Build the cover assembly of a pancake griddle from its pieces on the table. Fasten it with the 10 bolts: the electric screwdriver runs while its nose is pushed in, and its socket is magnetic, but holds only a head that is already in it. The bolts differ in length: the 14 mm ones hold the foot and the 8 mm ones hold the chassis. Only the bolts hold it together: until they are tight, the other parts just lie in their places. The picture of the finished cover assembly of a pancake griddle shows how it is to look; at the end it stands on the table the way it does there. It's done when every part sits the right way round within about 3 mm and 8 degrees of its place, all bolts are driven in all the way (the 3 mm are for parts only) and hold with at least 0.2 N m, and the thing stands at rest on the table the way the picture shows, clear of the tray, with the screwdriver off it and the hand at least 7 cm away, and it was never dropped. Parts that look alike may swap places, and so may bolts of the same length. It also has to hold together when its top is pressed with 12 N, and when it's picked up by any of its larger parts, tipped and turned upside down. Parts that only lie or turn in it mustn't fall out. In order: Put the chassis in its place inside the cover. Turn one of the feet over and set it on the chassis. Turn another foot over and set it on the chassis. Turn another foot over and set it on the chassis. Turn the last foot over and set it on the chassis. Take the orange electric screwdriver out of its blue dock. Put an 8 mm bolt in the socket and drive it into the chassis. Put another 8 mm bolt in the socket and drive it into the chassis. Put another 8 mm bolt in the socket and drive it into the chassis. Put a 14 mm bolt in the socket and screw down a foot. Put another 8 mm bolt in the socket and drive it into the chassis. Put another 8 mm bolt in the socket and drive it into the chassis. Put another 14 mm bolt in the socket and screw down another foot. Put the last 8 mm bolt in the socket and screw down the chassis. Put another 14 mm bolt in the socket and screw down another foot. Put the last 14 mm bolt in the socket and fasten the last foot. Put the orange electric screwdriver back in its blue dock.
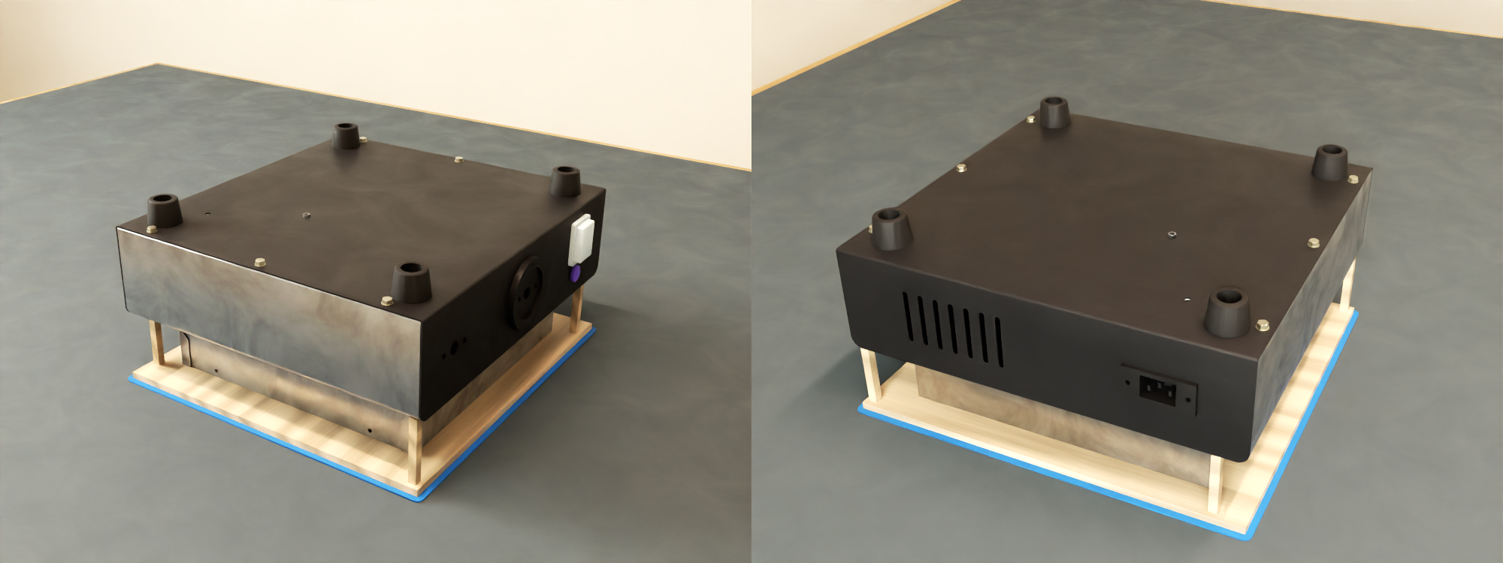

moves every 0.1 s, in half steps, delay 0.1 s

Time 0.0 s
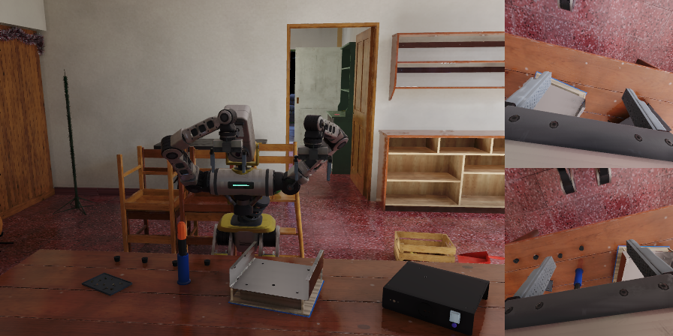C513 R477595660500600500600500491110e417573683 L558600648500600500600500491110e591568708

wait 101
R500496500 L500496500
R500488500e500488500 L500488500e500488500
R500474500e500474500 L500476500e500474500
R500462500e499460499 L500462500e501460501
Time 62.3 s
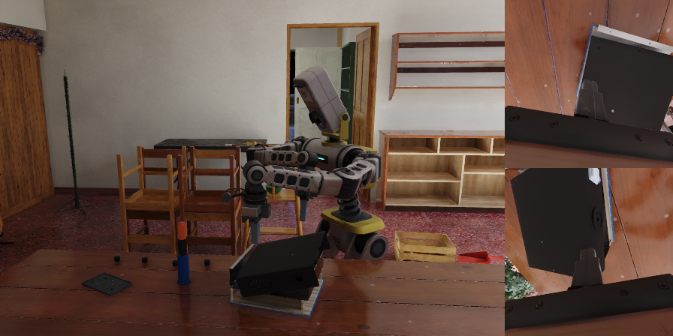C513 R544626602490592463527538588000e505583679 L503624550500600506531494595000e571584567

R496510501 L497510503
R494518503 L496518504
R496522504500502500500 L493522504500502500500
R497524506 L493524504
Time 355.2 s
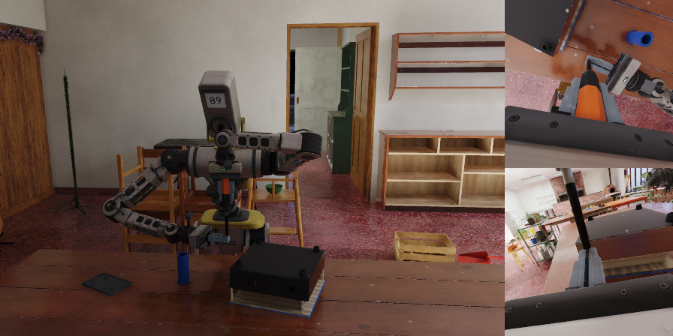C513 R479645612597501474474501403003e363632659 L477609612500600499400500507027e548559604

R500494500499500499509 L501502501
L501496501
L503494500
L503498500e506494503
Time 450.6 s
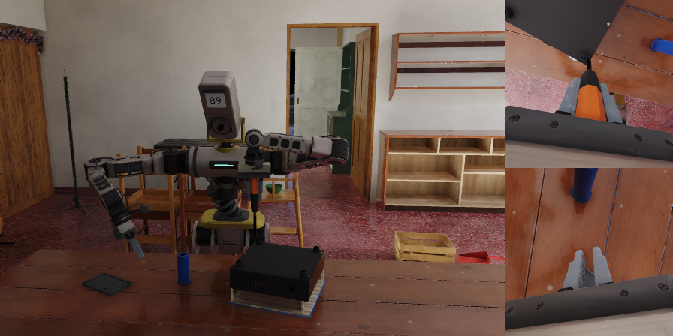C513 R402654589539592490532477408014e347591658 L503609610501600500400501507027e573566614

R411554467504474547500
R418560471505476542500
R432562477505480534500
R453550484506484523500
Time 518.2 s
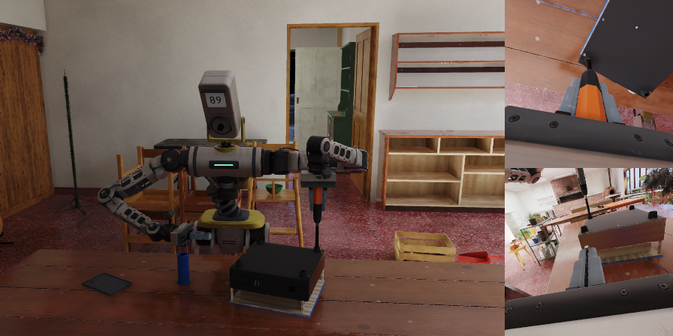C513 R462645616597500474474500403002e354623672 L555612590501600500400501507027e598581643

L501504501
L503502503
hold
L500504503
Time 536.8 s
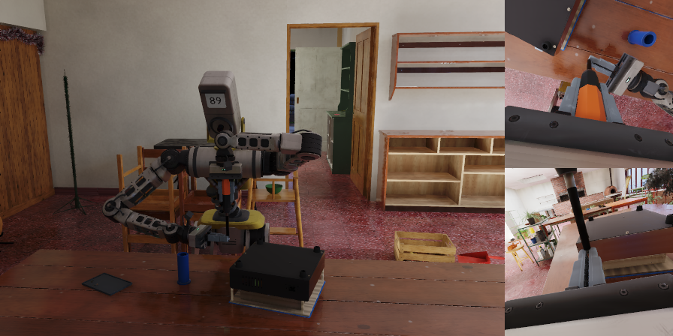C513 R479645612597500475475499403003e363633659 L478610613501600500400501506027e548560604

hold
hold
hold
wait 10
R500500500500500500514
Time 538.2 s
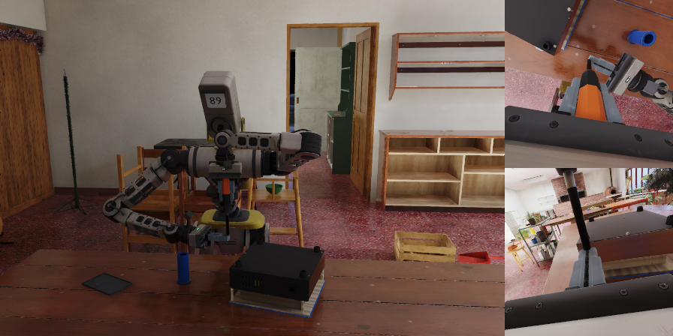C513 R479645612597500475475499403003e363633659 L478609613501600500400501507027e548559604

R500500500500500500505
R500500500500500500497
R500500500500500500497
hold
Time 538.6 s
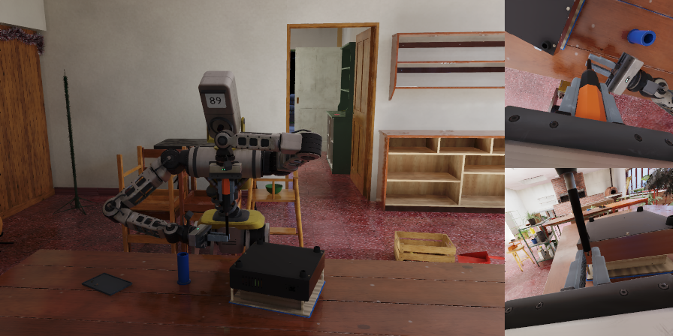C513 R479644612597500475475499403014e363633659 L477610613501600500400501507027e548560604

hold
R500502500500500500497
hold
R500502500501500501503
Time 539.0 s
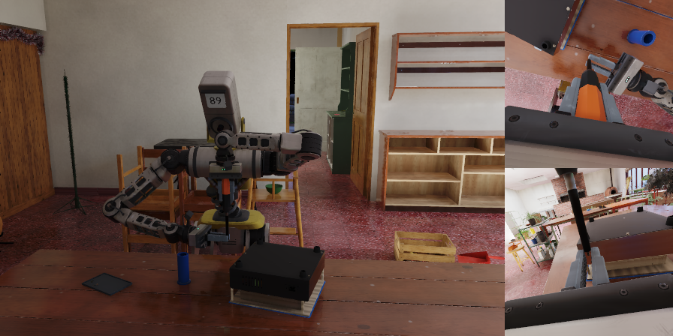C513 R479644612597499475475499403009e363633659 L477610613501600500400501507027e548560604

L500496500
R500500500500500500500 L500494500
hold
hold
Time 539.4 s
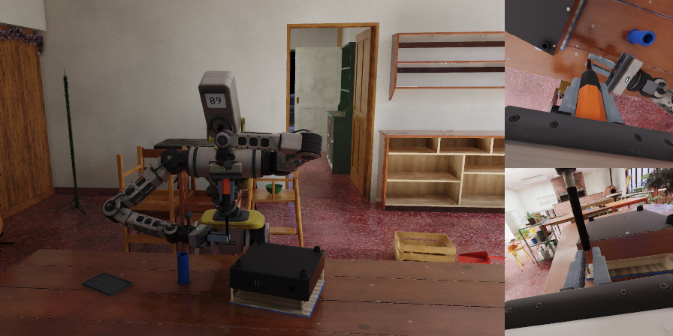C513 R479645612597500475475500403012e363633659 L477609613501600500400501507027e548559604

L503496500
R500500500500500500505 L503492500
L506484497
R497500500500500500497 L509474492
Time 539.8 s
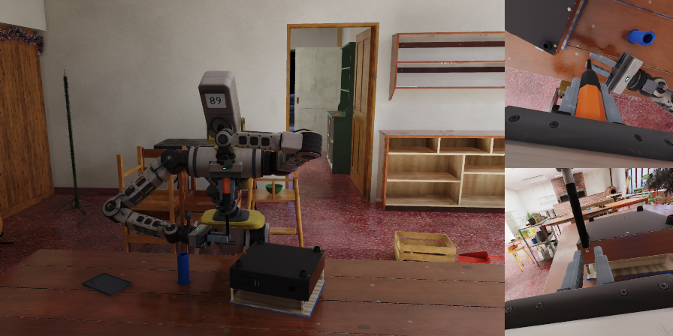C513 R479645612597500475475499403017e363633659 L478608613501600500400501507027e549559604

R482502504 L528470480
R460502511 L550472468
R436498510500500508500 L568480458
R415494502500500520500 L577492452
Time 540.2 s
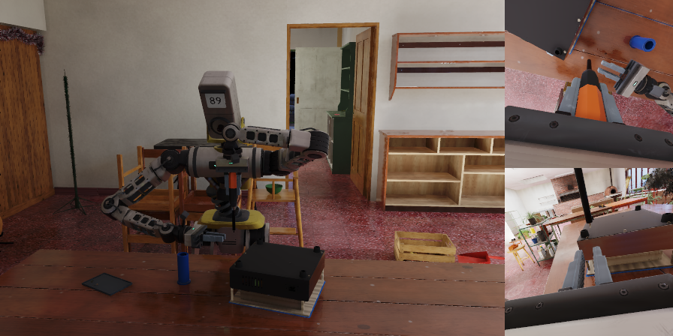C513 R475645613597500475475500403015e360631663 L484603609501600500400501507027e555559606

R404494488498498533500 L582498449
R401498474498496541500 L584500448
R400502464498496547500 L584500445
R398506463498496549503 L582500447e552518533
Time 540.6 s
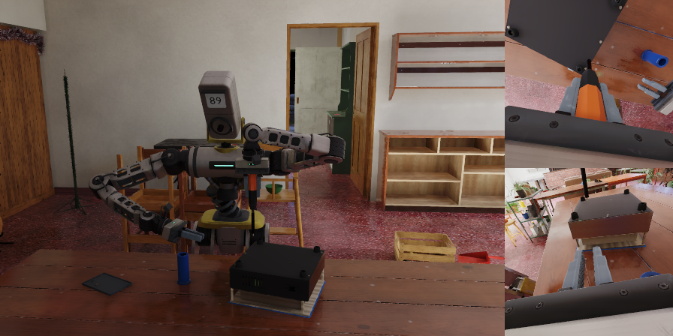C513 R452644610594525476477492403015e348610666 L503602597500600500400500507027e569564612

R396514463500496551500 L579496449
R394524464501494552497 L577494449
R393532468503492554500 L577496449e534500531
R393536471503492551500 L582496449
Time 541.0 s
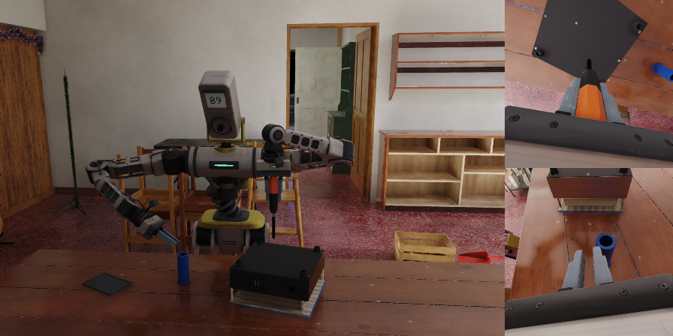C513 R430648602579558479486485402015e345595669 L520602585501600500400501507027e579568618

R391538473503490551500 L584496451
R391540473503488551500 L582502449
R391536470504488550500 L574506452
R393534468507488550503 L567512459
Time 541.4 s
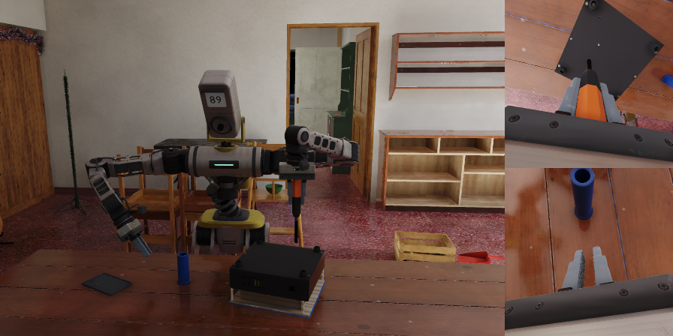C513 R406656597553583486499484401015e345593667 L538602574501600500400501507027e585570624

R394536470507486550500 L554518466
R394542473507486547497 L541526473
R398548474508486545500 L527526482
R405550473508486542500 L516518490
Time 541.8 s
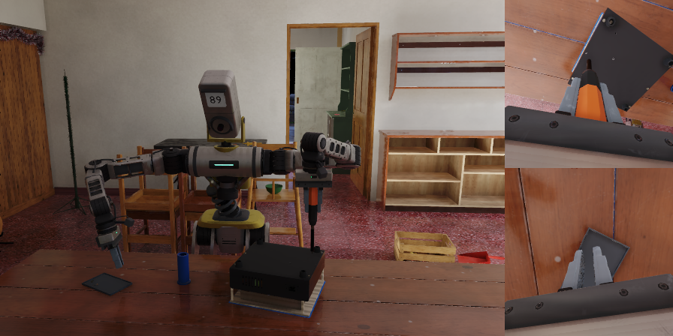C513 R383664590522597494512491401015e346594661 L549607568501600500400501507027e587573625

R427544477507488533500 L507510496
R449534486506492523500
R473522496503496511500 L500498500
R490510499501498504503
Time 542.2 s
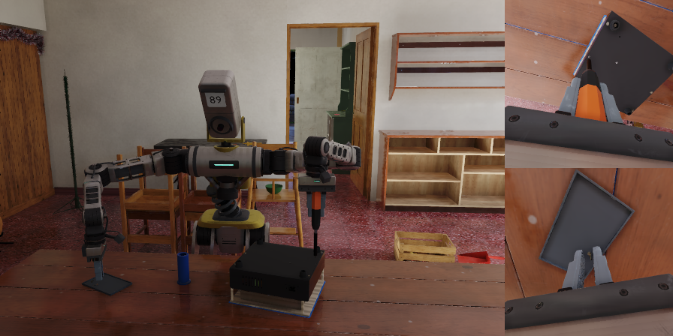C513 R369671586502600499519499402015e349596654 L550609567501600500400501507027e587574625

hold
R503500500500500500497
hold
hold
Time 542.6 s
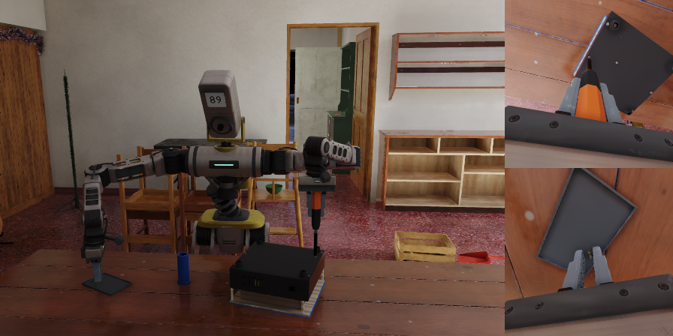C513 R368672586500600500520500402015e349597653 L550609567501600500400501507027e587574625

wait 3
R500500500500500500503
hold
R500500500500500500497
hold
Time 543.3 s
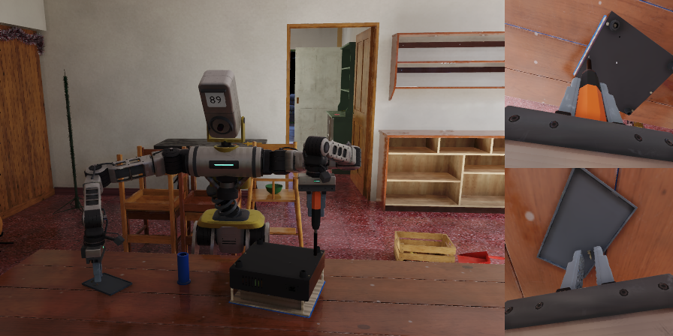C513 R368672586500600500520500402016e349597653 L550609567501600500400501507027e587574625

hold
hold
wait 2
R500500500500500500503
hold
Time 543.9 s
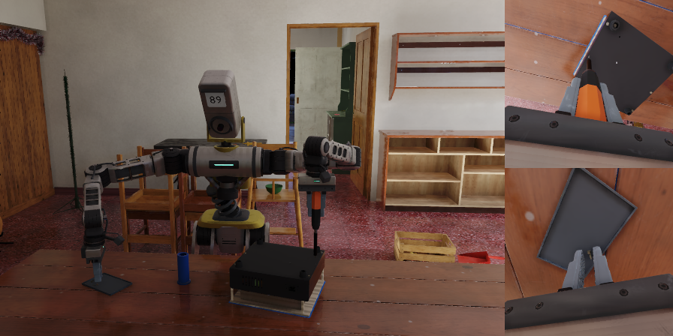C513 R368672586500600500520500402015e349597653 L550609567501600500400501507027e587574625

R500500500500500500497
hold
hold
hold
hold
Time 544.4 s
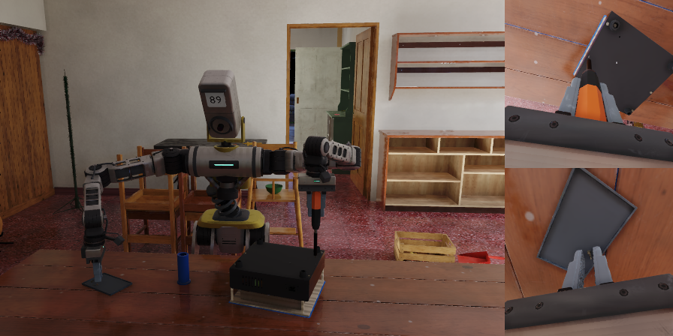C513 R368672586500600500520500402015e349597653 L550609567501600500400501507027e587574625

hold
R500500500500500500503
hold
R500500500500500500497
hold
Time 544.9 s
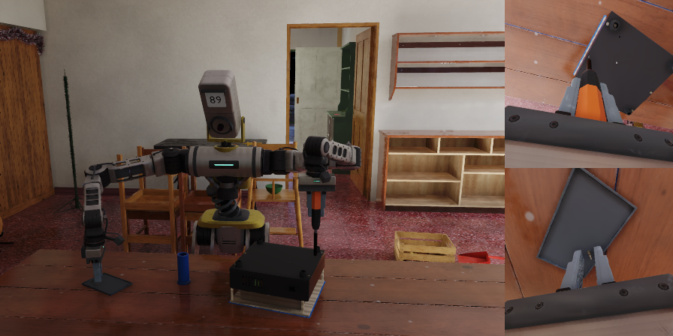C513 R368672586500600500520500402018e349597653 L550609567501600500400501507027e587574625

hold
hold
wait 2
R500500500500498500500 L499500499
R499502501500496500500 L499504496
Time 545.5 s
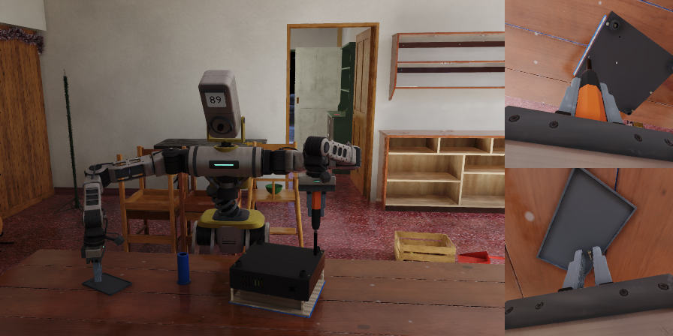C513 R368672586500600500520500402014e349597653 L550609567501600500400501507027e587574625

R499508501500494500500 L500508494
R500514503500492500500 L501514496
R500514503500494500500 L500516497
R500514500 L501516499
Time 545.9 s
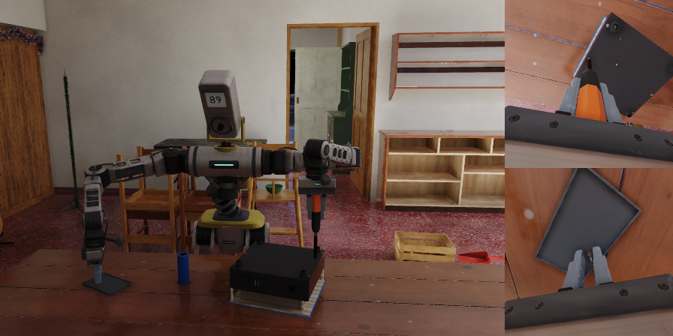C513 R368674587500600500524500403014e349597653 L550612566501600500400501507027e587575625

R500512500500498500503 L500512500e501498504
R501512501e501498496 L500508500
R501508501500500500494 L500502500
R500504500 L501502501
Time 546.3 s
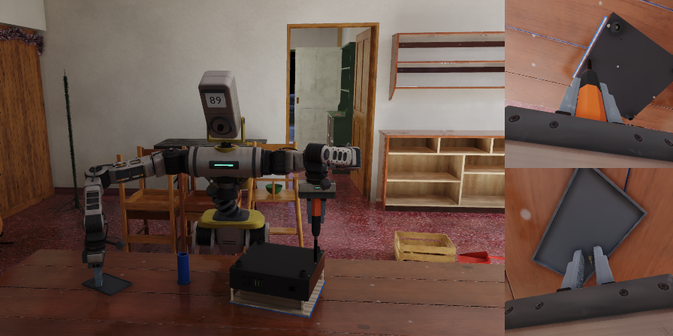C513 R368677587500600500526500403017e350598652 L550614566501600500400501507027e587575625

hold
hold
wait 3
R500500500500500500503
R500500500500500500503
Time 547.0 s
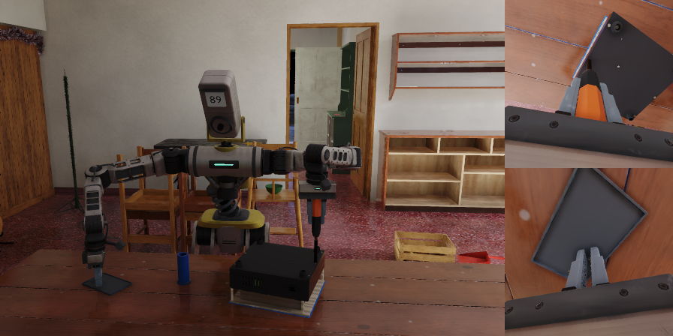C513 R368677587500600500525500403008e350597652 L550615566501600500400501507027e588574626

R500500500500500500496
hold
hold
hold
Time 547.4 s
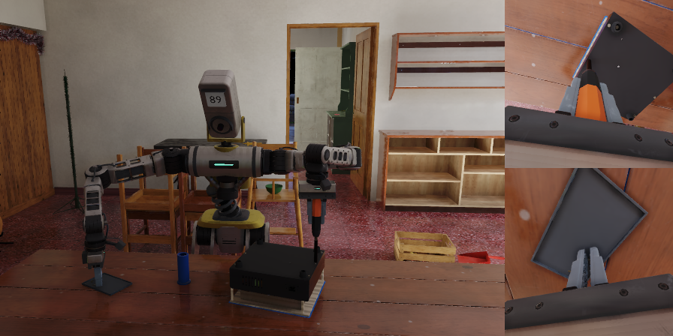C513 R368677587500600500525500403007e350597652 L550615566501600500400501507027e588574626

R501500501
R501500504
R506500509
R508500511
R511500511
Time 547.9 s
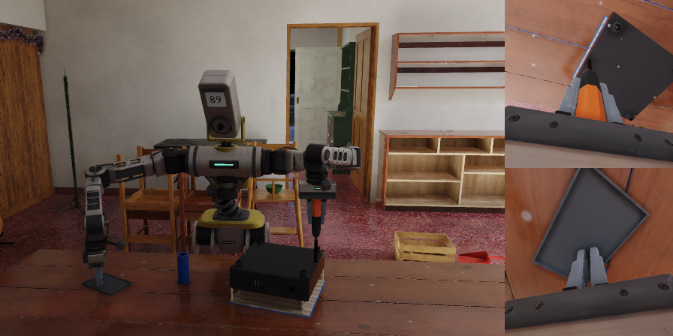C513 R369677588500600500525500403007e350597653 L550615566501600500400501507027e588574626

R508498509500500500503
R504498507
hold
R500498500
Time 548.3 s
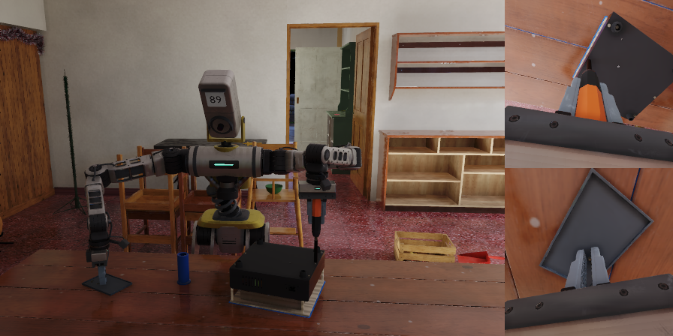C513 R370677589500600500525500403010e349597654 L550615566501600500400501507027e588574626

R499496499
R499486499
R496474499500500500505
R487468496
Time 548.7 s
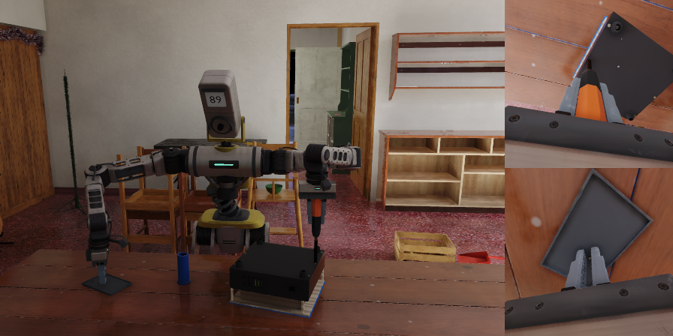C513 R370676589500600500525500403010e349597654 L550615566501600500400501507027e588574626

R479472493500500500497
R479488493
R484502496
R492506497
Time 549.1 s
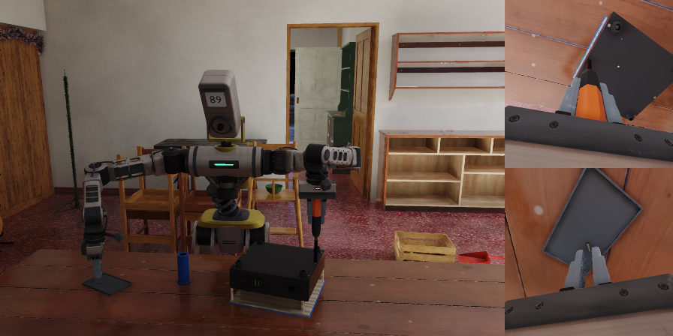C513 R367670588500600500525500403012e348595655 L550615566501600500400501507027e588574626

hold
hold
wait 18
R500502500
R499506501 L500500500
